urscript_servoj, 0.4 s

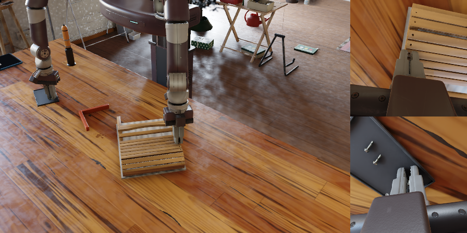R joints 2 76 14 83 -1 8 142, 445 -204 15, 0 0 -100, -60 80 0, 9. L joints 46 52 39 72 -3 11 11, 346 491 83, 5 7 -100, 81 -59 0, 6. Torso joints 835. Base. Camera 1026 1089 825, -60 -55 -58, -67 74 0
servoj([0.0367, 1.3211, 0.2469, 1.4404, -0.0238, 0.1371, 2.4760]) # right
rq_move(230) # right
servoj([0.8089, 0.9096, 0.6892, 1.2536, -0.0597, 0.1989, 0.1862]) # left
rq_move(239) # left
set_torso([0.835])
set_base([0.000, 0.000, 0.0000])

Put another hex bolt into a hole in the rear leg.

servoj([0.0358, 1.3278, 0.2457, 1.4334, -0.0298, 0.1387, 2.4830]) # right
rq_move(255) # right
servoj([0.8079, 0.9145, 0.6812, 1.2480, -0.0578, 0.2176, 0.1852]) # left
rq_move(201) # left
